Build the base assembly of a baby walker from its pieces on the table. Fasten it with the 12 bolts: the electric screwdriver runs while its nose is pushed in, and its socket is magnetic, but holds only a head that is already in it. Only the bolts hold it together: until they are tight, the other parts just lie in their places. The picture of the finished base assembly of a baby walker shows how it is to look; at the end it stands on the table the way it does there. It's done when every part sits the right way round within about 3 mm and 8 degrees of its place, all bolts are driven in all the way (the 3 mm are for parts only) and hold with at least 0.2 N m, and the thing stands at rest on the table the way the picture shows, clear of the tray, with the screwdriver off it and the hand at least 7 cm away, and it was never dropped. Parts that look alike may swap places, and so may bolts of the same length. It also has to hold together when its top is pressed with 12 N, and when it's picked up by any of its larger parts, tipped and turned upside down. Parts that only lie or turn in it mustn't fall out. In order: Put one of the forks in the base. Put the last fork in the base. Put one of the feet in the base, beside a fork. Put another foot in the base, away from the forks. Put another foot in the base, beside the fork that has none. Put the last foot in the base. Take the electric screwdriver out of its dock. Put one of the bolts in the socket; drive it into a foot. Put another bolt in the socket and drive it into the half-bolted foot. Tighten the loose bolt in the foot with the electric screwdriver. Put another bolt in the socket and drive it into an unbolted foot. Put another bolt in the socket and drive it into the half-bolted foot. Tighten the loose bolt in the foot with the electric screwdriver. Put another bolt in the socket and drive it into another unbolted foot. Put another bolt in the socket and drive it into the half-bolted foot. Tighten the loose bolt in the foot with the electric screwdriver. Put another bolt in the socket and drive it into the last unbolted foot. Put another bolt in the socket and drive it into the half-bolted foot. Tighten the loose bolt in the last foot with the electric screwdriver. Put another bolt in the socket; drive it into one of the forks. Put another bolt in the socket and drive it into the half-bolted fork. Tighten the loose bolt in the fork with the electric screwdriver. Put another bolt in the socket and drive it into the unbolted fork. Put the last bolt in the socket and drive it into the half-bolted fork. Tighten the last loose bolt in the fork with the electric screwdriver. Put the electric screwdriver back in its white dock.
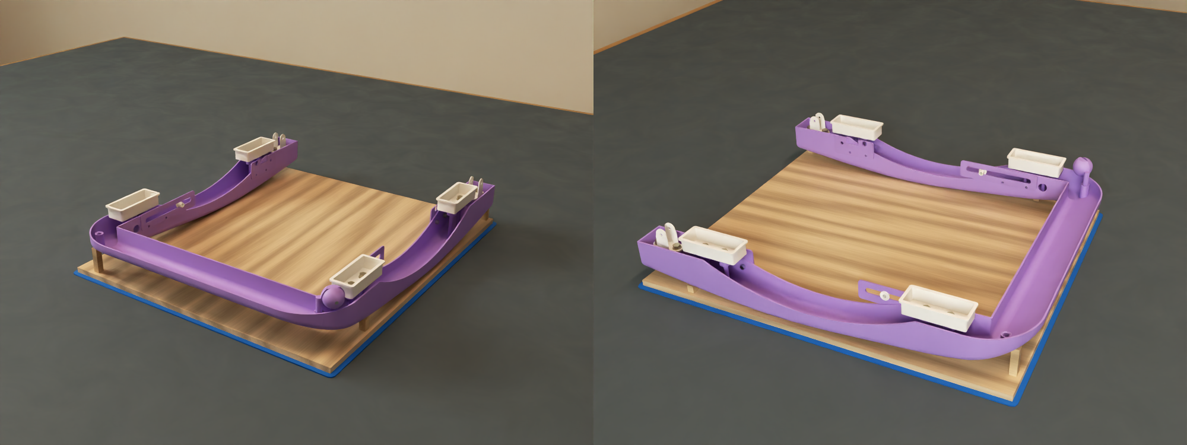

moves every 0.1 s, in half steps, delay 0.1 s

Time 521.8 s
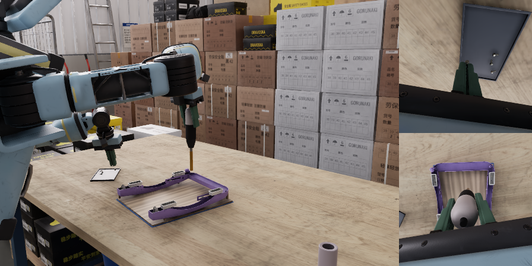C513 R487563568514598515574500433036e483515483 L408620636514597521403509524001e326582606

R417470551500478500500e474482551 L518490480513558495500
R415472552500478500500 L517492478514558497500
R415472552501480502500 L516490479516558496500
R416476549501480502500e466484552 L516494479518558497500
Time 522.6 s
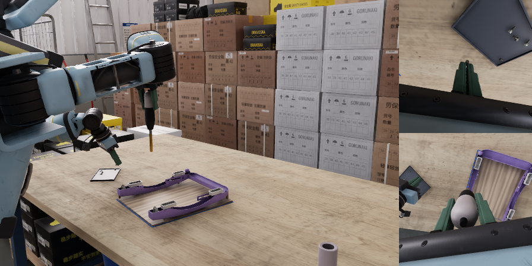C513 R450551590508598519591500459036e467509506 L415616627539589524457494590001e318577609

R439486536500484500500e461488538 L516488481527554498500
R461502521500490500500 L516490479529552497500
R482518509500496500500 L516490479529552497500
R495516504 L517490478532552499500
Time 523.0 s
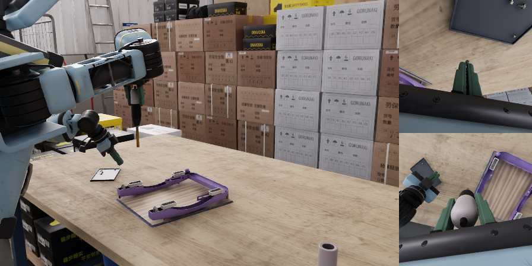C513 R440552595507598520594500466036e461509512 L419613622549583525495474596001e315575611

R501506502 L516492479533550498500e491484514
R500498500 L514490480535548497500
L514488480536548499500
L516488479538548498500
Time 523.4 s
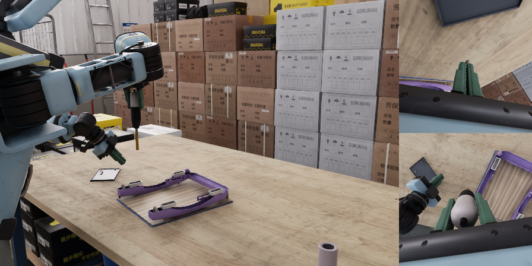C513 R440553596507598520594500466036e461509512 L422611618560576526529450582001e313572613

L516492479538546498500
L516490479540544499500
L516490479542542499500
L516490479544542498500
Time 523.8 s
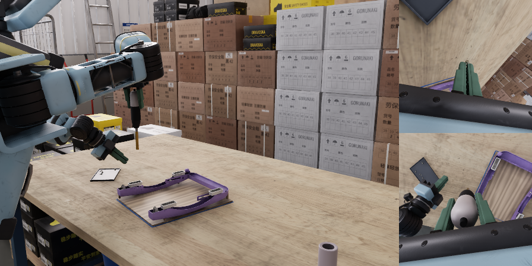C513 R440553596507598520594500466036e461509512 L426609613569568526551429549001e312570615

L516490479545540500500
L516490479545538500500
L516490479547538499500
L516488479549538498500
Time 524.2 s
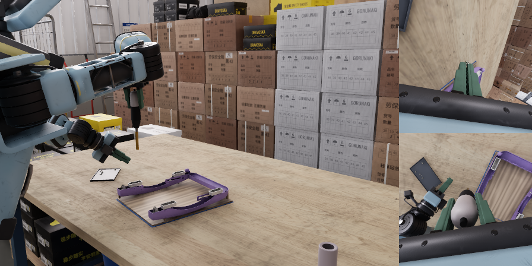C513 R440553596507598520594500466036e461509512 L429607609577559527560420505001e313568615

L513488478549536498500
L513490478549532500500
L516488479551530500500
L516486479553530499500
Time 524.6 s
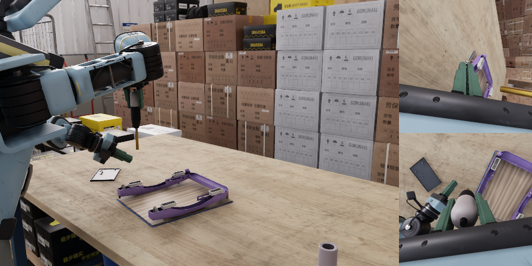C513 R440553596507598520594500466036e461509512 L432605605583548527555427460001e315568616

L515488477553530499500
L515488477553528499500
L513490478553524499500
L511490479555524498500e516496502
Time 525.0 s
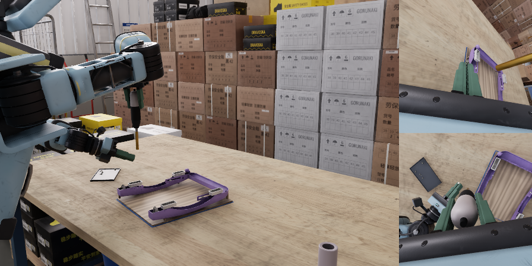C513 R440553596507598520594500466036e461509512 L436602600589538526543451424001e317567616

L513490478555524498500
L513490478553522499500
L511492479551520498500
L509492486540516498500
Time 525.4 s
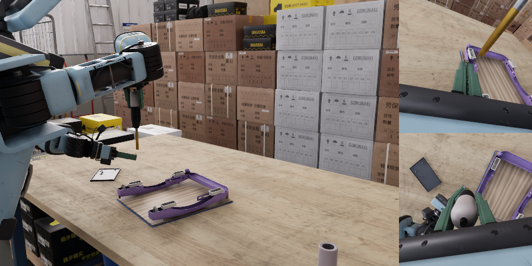C513 R440553596507598520594500466036e461509512 L438600595593526524528487405001e321567617

L506494489527512498500
L503496492515506501500
L501498497506502500500
hold
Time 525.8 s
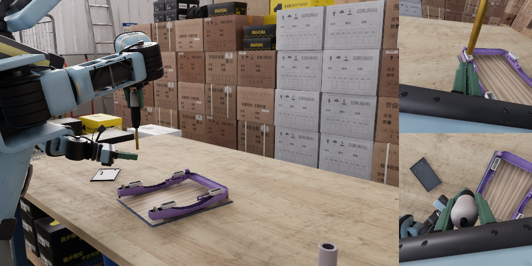C513 R440553596507598520594500466036e461509512 L439599594595523522523500403001e322566617

hold
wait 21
R499502498
R497508499
R499512498
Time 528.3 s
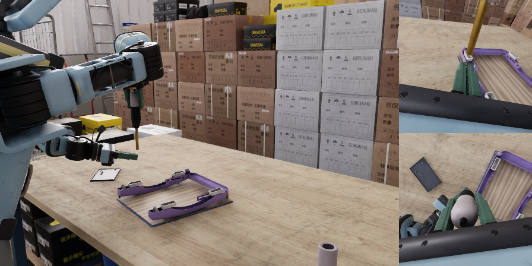C513 R440553596507598520594500466036e461510512 L439599594595523522523500403001e322566617

R500510500
R500506500
R498504501
R497502499
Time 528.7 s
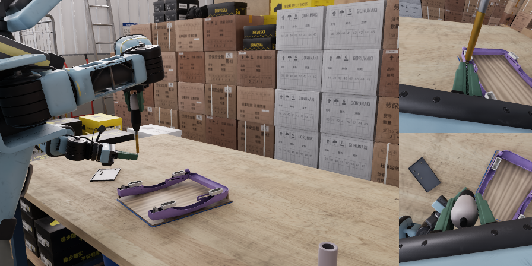C513 R440556596507598520594500466036e462511512 L439599594595523522523500403001e322566617

R499502498
R499500498
R497500499
R495500498
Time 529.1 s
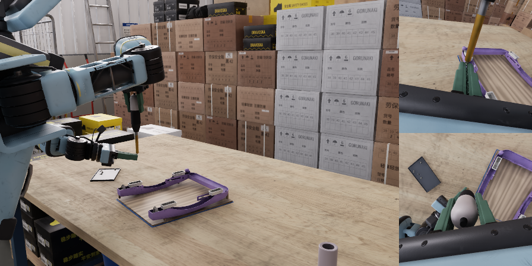C513 R440556595507598520594500466036e462511512 L439599594595523522523500403001e322566617

R493500498
hold
R496498500
L500498500500500504500
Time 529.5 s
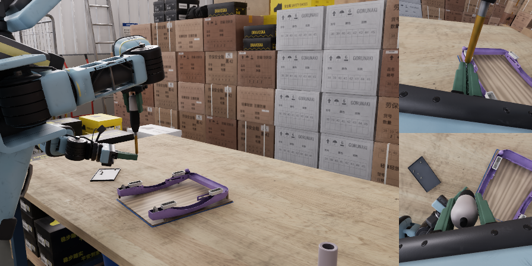C513 R439556595508598520594500466036e462511512 L439599594595523522523500403001e322566617

L497498499497500514500
R500498500 L497498499495500521500
R503498501 L498500501496500523500
L500500500496500517500
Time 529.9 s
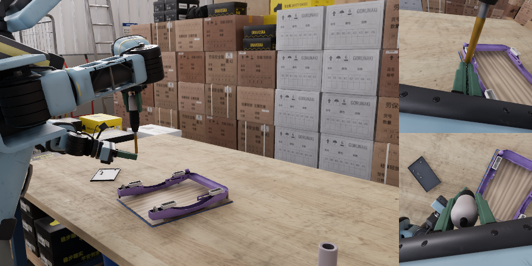C513 R439556595508598520594499466036e462511512 L439599594591534521523500403001e324560620

R502500499 L500500500498500507500
hold
hold
hold
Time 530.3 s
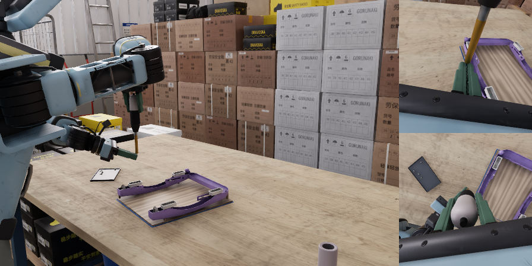C513 R439556595507598520594500466036e462511512 L439599594589539521523500403001e325559620

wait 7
R500498500500504500500
R502500499500534500500e493488505
R504500499500566500500 Le501496502
R503498497500580500500
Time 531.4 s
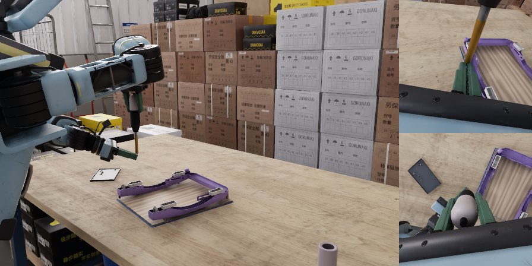C513 R440557595510598518587500450036e460510513 L439600593589540521523500403001e325559621

R503490497502582499500
R502506495501584502500
R503498497500584500500
R502496495500582500500
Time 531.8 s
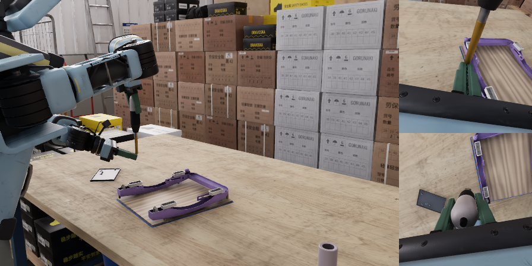C513 R441557594519598509541500409036e455508517 L439599594590539521523500403001e325558621

R500498496502576499500
R500498496502548499500
R500500500500518500500
L499500498
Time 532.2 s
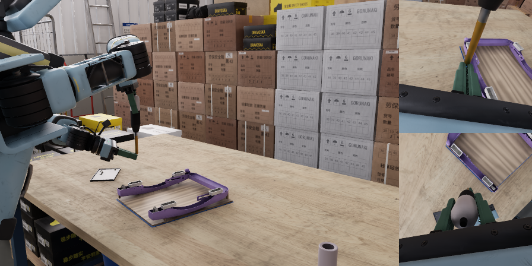C513 R441557594520598500498500400036e451509520 L439599594590539521523500403001e326558621

hold
hold
R500498500502500499500
hold
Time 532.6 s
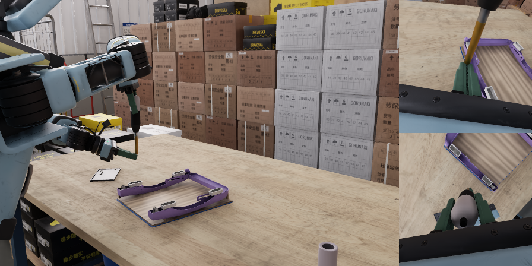C513 R441557594520598499497500400036e451509520 L439599594589539521523500403001e325558621

R500498500
hold
hold
hold
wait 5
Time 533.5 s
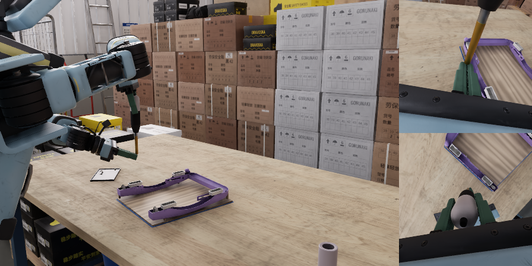C513 R441557594520598499497500400036e451509520 L439599594589539521523500403001e326558621

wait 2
L500500500500500500514
L500500500500500500507
hold
R501496497
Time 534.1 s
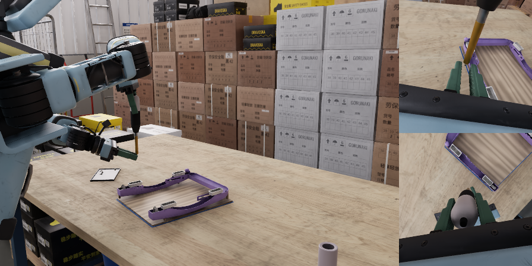C513 R441557594521598500497500400036e451509520 L439599593589539521523500403006e326558621

hold
hold
hold
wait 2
R498494501
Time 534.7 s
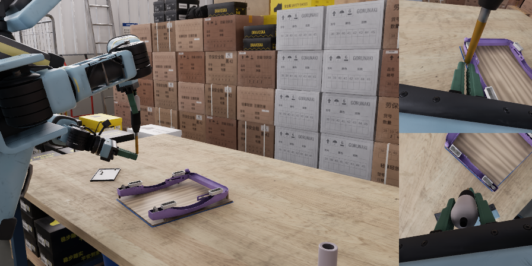C513 R441557593521598500497500400036e452509520 L439599594589539521523500403006e326558621

R498490501
R499484498
R500480496
R503480490e503482492
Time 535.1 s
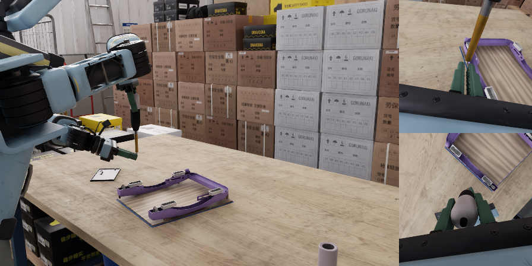C513 R441554593521598500497501400036e451508519 L439599594589539521523500403006e326558621

R505482485
R503488486
R502498493
hold
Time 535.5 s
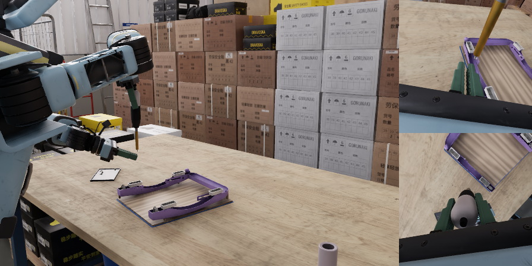C513 R442552591520598500497500400036e453505517 L439599593589539521523500403006e325558620

hold
hold
hold
hold
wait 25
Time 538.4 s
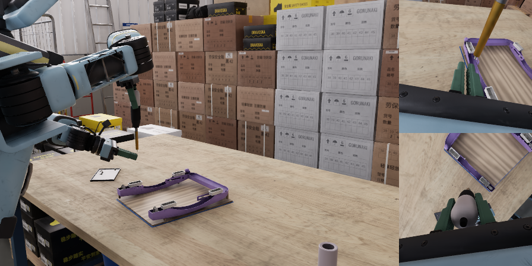C513 R442552591521598500497500400036e453505518 L439599594589539521523500403006e325558620

hold
hold
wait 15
R505498496500498500500 L496500500498500501503
R524502484500494500500 L485496499489494500500
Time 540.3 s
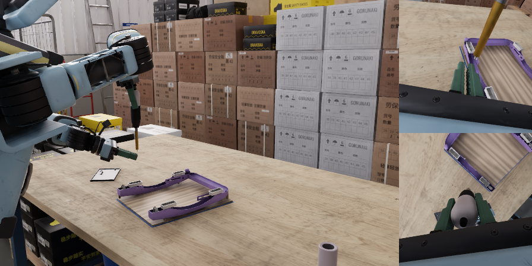C513 R442552591521598500497500400036e454505517 L439599594589539521523500403006e325558620

R546508469500488500500 L475494501477488500500
R569514456500482500500 L475500507461480500500
R582520451500480500500 L482504513452472499500
R586522450498478501500e560510434 L484510515449470500500
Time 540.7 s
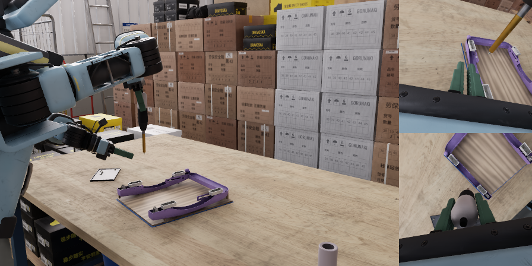C513 R454555584521598502508501400036e466508507 L434599595587544522534479408007e320559620

R583520449498478501500 L485510516447470501500
R582518447500478500500 L485510516447470501500
R582518445500478500500 L487508516449470500500
R584520444500478500500e540512431 L486510514449468500500
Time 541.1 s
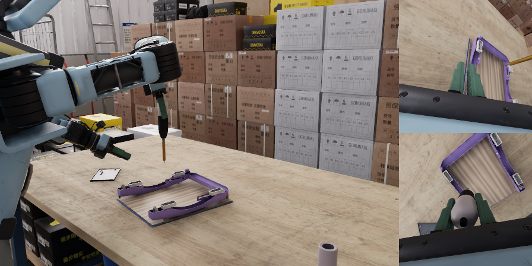C513 R472560573520598506525501403036e477511492 L431601598582553522552447433007e317561619

R584518446500478500500 L486508514451466500500
R582518447500478500500 L485508512451466500500
R578522447498478501500 L486508514451464502500
R578520447500478500500e520512441 L484508515453462501500
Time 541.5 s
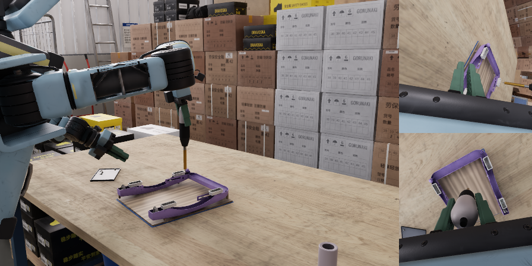C513 R491565562519598509541501409036e484515478 L428603601577561521564428473007e314563618

R577518449500480500500 L484508515455462500500
R566516455500482500500 L484508515455462500500
R553518465499486498500 L484508515456460502500
R534520478499492498500 L484508515456458502500
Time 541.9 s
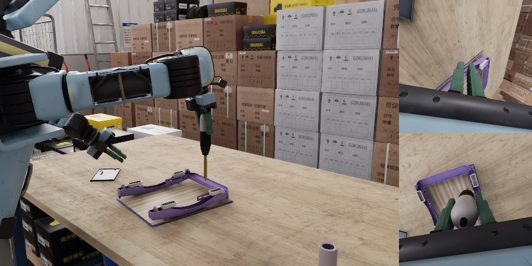C513 R506569551517598512554501416036e487518468 L424605604571568520565427518007e312564617

R517524487500496500500 L485508512456458502500
R505514496 L486508514458456501500
L484508515460456502500e499508498
Re500494500 L484510515462454502500
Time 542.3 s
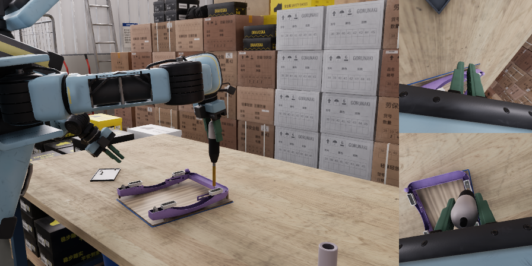C513 R510573549517598512556500417036e488520466 L421606607564575518553440561007e311567616

L484508515462454502500
L483506513462454502500
L483508513465452503500
L484508515465450505500
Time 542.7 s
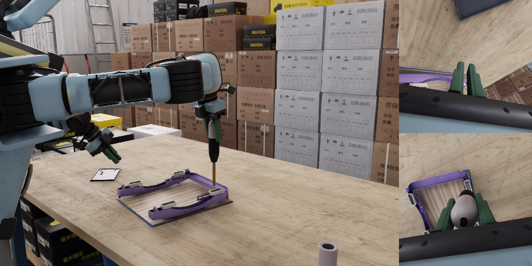C513 R510573549517598512556500417036e488519466 L417608610557581517526463589007e311569615

L484510515467450504500
R500498500500498500500 L484508515469450503500
L486510514469448503500
L486508514469448503500
